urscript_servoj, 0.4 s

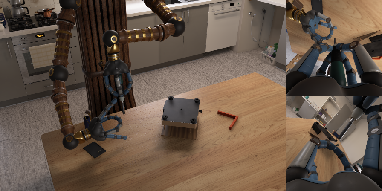R joints 46 38 -67 40 135 -97 -27, 662 -198 939, 1 99 15, 100 -1 0, 0, tips 0 -7 163, 127 0 172, 0 9 163, -132 0 169. L joints 4 73 -84 92 62 -95 66, 637 -181 1089, 20 0 -98, -92 34 -18, 23, tips 0 22 177, 15 -4 177, -7 -21 177, -29 7 177. Torso joints 487. Base. Camera 1850 -609 1832, -78 36 -51, 44 90 -4
servoj([0.8056, 0.6560, -1.1712, 0.6937, 2.3524, -1.6968, -0.4682]) # right
rq_move(255) # right
set_thumb([0.000, -0.007, 0.163]) # right
set_index([0.127, 0.000, 0.172]) # right
set_middle([0.000, 0.009, 0.163]) # right
set_ring([-0.132, 0.000, 0.169]) # right
servoj([0.0727, 1.2757, -1.4729, 1.6128, 1.0754, -1.6592, 1.1481]) # left
rq_move(225) # left
set_thumb([0.000, 0.022, 0.177]) # left
set_index([0.015, -0.004, 0.177]) # left
set_middle([-0.007, -0.021, 0.177]) # left
set_ring([-0.029, 0.007, 0.177]) # left
set_torso([0.487])
set_base([0.000, 0.000, 0.0000])

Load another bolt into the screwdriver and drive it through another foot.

servoj([0.8804, 0.6936, -1.2210, 0.7118, 2.3187, -1.7020, -0.4016]) # right
set_thumb([0.000, -0.005, 0.161]) # right
set_index([0.128, 0.000, 0.171]) # right
set_middle([0.000, 0.005, 0.161]) # right
set_ring([-0.135, 0.000, 0.167]) # right
servoj([0.1375, 1.2795, -1.4556, 1.6915, 1.1389, -1.7024, 1.1526]) # left
rq_move(244) # left
set_thumb([0.003, 0.000, 0.164]) # left
set_index([-0.008, 0.001, 0.162]) # left
set_middle([-0.008, 0.015, 0.151]) # left
set_ring([0.010, -0.002, 0.150]) # left
set_torso([0.488])
set_base([0.000, 0.000, -0.0004])
